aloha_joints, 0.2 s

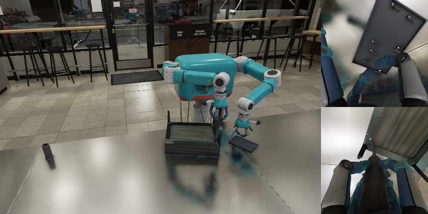R joints 99 33 -77 64 100 -92 -91, 561 -104 228, 0 2 -100, -79 61 1, 25, tips 0 -19 122, 19 0 122, 0 20 122, -19 0 122. L joints 87 30 -90 80 -88 72 84, 497 83 46, 0 0 -100, 96 30 0, 7, tips 0 10 111, 96 0 109, 0 -10 111, -96 0 108. Torso joints 389. Base. Camera 1484 -544 793, -89 12 -45, 15 99 -3
[1.521, 0.531, -1.571, 1.398, -1.539, 1.260, 1.462, 0.06, 0.000, 0.010, 0.111, 0.096, 0.000, 0.109, 0.000, -0.010, 0.111, -0.096, 0.000, 0.108, 1.725, 0.572, -1.338, 1.110, 1.751, -1.606, -1.589, 0.20, 0.000, -0.019, 0.122, 0.019, 0.000, 0.122, 0.000, 0.020, 0.122, -0.019, 0.000, 0.122, 0.389, 0.000, 0.000, 0.000]

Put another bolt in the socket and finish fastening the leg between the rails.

[1.521, 0.530, -1.571, 1.396, -1.539, 1.260, 1.461, 0.06, 0.000, 0.011, 0.111, 0.097, 0.000, 0.109, 0.000, -0.010, 0.111, -0.097, 0.000, 0.108, 1.715, 0.569, -1.341, 1.111, 1.747, -1.599, -1.590, 0.08, -0.001, 0.006, 0.106, -0.013, -0.003, 0.100, -0.004, -0.014, 0.098, 0.016, -0.002, 0.096, 0.389, 0.000, 0.000, 0.000]
